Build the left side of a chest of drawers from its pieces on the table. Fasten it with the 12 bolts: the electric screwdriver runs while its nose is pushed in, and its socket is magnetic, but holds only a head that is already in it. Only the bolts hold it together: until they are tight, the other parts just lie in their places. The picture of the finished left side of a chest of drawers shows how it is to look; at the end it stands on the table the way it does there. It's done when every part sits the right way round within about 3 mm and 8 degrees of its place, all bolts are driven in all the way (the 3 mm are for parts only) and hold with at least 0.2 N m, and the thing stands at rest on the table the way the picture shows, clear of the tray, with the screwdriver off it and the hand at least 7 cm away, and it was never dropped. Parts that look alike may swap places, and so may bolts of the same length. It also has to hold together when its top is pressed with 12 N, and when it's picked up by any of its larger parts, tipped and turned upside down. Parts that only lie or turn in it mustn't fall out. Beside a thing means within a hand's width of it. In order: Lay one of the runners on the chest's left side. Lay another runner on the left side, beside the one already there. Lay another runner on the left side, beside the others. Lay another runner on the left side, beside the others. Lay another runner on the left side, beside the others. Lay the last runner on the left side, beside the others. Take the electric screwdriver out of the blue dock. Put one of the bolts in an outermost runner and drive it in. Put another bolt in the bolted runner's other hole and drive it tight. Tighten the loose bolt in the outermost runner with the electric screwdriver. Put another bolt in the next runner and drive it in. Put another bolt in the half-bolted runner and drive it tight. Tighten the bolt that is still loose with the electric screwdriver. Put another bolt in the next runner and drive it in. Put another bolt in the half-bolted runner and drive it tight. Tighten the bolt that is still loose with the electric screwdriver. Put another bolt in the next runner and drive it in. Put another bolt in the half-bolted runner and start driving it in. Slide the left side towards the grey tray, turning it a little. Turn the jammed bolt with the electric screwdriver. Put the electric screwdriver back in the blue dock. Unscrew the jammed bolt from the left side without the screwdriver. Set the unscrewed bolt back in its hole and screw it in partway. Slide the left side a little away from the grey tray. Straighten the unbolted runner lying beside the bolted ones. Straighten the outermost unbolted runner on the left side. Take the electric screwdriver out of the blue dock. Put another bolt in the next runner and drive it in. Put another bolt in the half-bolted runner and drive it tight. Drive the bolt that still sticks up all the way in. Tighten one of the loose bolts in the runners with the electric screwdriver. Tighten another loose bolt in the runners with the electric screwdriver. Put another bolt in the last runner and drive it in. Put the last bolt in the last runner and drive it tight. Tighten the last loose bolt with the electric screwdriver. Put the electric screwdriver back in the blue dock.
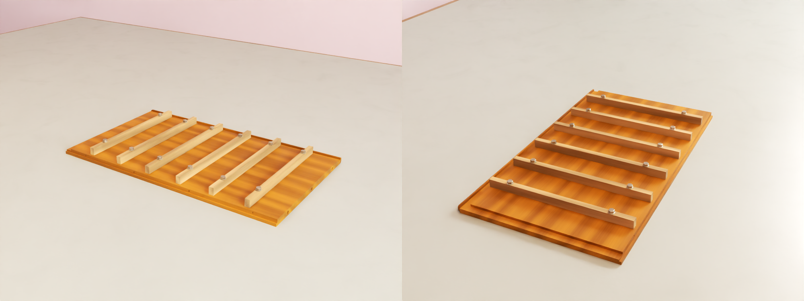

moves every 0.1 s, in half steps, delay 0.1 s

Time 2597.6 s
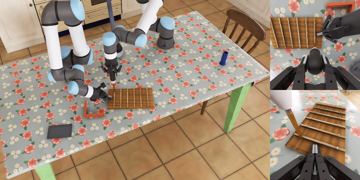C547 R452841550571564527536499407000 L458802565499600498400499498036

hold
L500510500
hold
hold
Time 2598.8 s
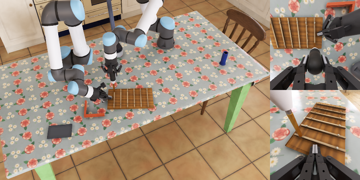C547 R452841550571564527536499407000 L458802565500600498400499498036

hold
hold
hold
hold
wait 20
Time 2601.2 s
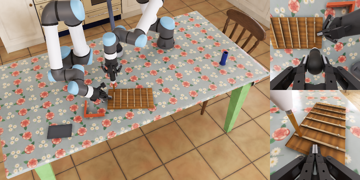C547 R452841550571564527536499407000 L458802565499600498400499498036

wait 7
L499502502
L499492502
L499476502
L501464494
L500458470
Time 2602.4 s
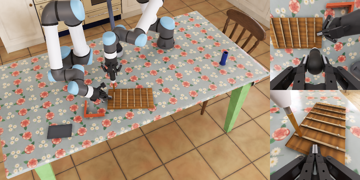C547 R452841550571564527536499407000 L458801565499600498400499498036

L503472444
L503486429
L503494423
L502500420
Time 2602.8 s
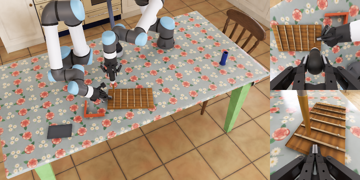C547 R452841550571564527536499407000 L459794555499600498400499498036

L503502425
L502510440
L501516459
L499518482
